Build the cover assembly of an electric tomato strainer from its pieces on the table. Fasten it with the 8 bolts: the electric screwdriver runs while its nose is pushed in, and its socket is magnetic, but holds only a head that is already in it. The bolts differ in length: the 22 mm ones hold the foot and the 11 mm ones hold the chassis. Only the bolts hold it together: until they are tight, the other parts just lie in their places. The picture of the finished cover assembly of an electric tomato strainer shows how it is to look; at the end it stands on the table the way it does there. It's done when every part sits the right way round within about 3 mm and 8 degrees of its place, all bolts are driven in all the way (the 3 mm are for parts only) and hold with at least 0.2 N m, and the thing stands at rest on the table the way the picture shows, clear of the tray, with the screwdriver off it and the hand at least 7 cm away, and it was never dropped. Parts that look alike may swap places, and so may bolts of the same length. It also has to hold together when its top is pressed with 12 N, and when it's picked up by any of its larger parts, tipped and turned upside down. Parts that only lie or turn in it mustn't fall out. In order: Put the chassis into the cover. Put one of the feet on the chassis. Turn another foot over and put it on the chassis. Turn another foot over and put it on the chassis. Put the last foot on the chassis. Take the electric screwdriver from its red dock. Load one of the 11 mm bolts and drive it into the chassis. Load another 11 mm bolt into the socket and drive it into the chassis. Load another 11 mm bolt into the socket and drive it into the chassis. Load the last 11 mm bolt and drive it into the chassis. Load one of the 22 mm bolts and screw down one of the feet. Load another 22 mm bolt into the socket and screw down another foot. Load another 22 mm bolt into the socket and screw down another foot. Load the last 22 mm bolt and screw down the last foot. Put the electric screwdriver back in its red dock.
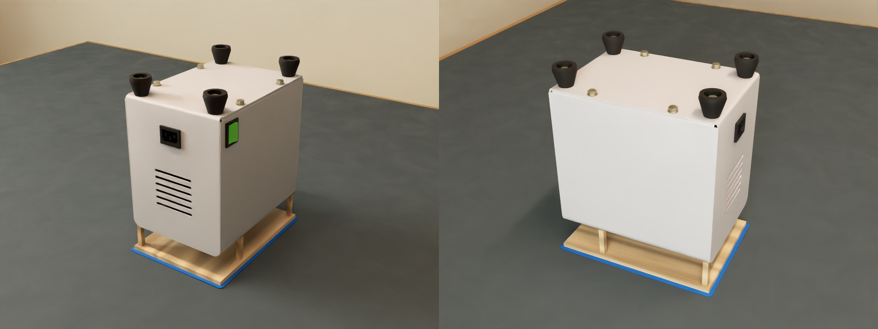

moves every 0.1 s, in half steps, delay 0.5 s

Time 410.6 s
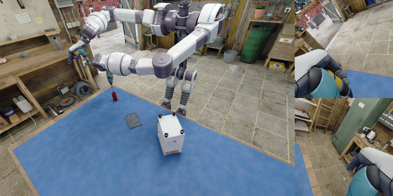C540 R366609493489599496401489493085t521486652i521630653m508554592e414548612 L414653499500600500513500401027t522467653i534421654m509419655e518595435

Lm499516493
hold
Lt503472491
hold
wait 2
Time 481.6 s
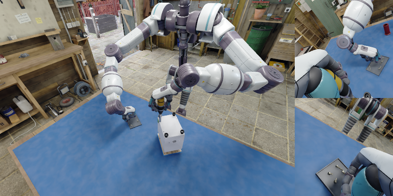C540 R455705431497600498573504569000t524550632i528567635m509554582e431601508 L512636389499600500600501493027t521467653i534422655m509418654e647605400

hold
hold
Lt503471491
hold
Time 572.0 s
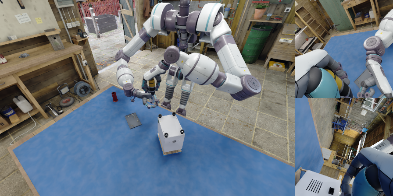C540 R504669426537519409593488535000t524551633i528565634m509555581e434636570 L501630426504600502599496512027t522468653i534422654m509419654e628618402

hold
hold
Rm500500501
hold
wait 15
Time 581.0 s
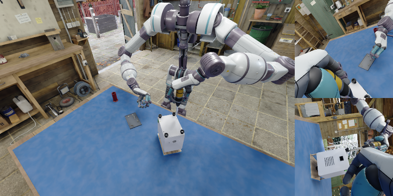C540 R483681437490555417577451459000t524544633i527572635m509554593e436634597 L538628394498600501600502491027t522468653i534422654m509419654e672597410

R472512508517530485500
R472514508517530485500 L500498500
R473514506517528485500
R473512506518528483500
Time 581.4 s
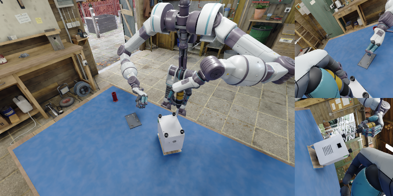C540 R477683438483565426562449440000t524544633i527572635m509554593e436633598 L537631394498600501600502491027t522468653i534422654m509419654e673598410

R471512506518528483500
R472512504517528485500
R472510504517528485500
R471510506517528485500
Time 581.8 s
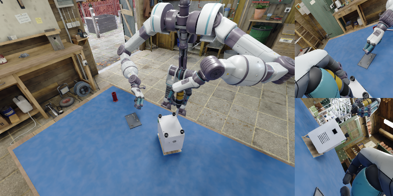C540 R471687440477577440541452423000t524544633i527572635m509554593e435632598 L538631394498600501600502491027t522468653i534422654m509419654e673598410

R470510507517528485500
R471512506520528483500
R474512504520528483500
R474512504517528485500e495500475
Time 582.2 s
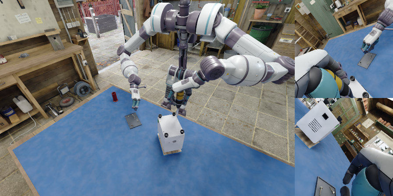C540 R465690442477587456518459411000t524544633i527572635m509554593e435632596 L537631394498600501600502491027t522468653i534422654m509419654e673598410

R472514504517528485500
R468514502519528485500
R470516503520528483500
R469512505518528483500
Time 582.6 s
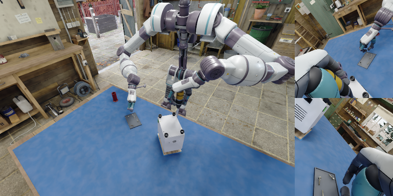C540 R458693444483595474491472404000t524544633i527572635m509554593e434633592 L538631394498600501600502491027t522468653i534422654m509419654e673598410

R471516506517526485500
R476522503517524486500
R488532498511516491500
R497536495506508495500
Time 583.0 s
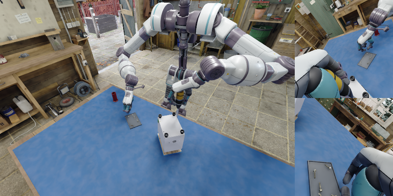C540 R452696445490599488471486405000t524544633i527572635m509554593e434633588 L538631394498600501600502491027t522468653i534422654m509419654e673598410

R503526497
hold
hold
hold
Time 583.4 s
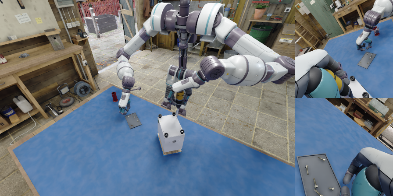C540 R447702446501600502452502412000t524544633i527572635m509554593e435636582 L537631394498600501600502491027t522468653i534422654m509419654e673598410

hold
hold
hold
hold
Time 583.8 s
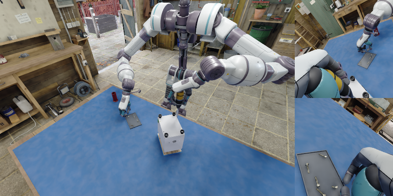C540 R447705446502600503451503413000t524544633i527572635m509554593e436637581 L538630394498600501600502491027t522468653i534422654m509419654e673598410

hold
R500500500
hold
hold
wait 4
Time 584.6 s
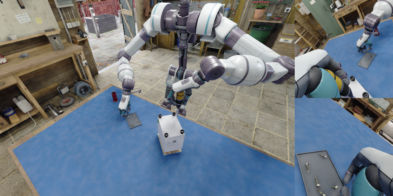C540 R447705446502600503451503413000t524544633i527572635m509554593e436637581 L538631394498600501600502491027t522468653i534422654m509419654e673598410

hold
hold
hold
hold
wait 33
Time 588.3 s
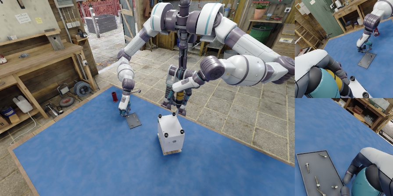C540 R447705446502600503451503413000t524544633i527572635m509554593e436637581 L538631394498600501600502491027t522468653i534422654m509419654e673598410

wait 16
L500500500
L499504497
L497508497
L499508497
L500506500
L499502502
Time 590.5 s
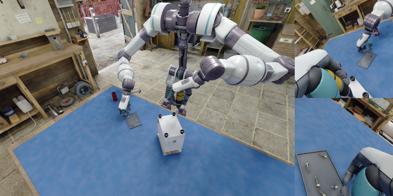C540 R447705446502600503451503413000t524544633i527572635m509554593e436637581 L538631394498600501600502491027t522468653i534422654m509419654e673598410

L499502502
L499502502
L500504500
L500504500
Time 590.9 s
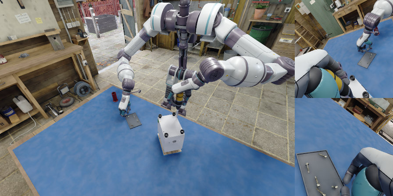C540 R447705446502600503451503413000t524544633i527572635m509554593e436638581 L537633393498600501600502491027t522468653i534422654m509419654e672599411

hold
hold
hold
hold
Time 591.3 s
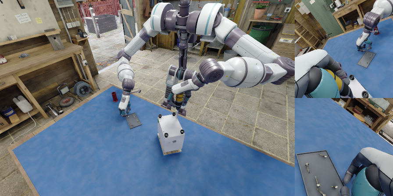C540 R447705446502600503451503413000t524544633i527572635m509554593e436637581 L537634394498600501600502491027t522468653i534422654m509419654e672599411

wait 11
Li498513496
hold
hold
hold
hold
hold
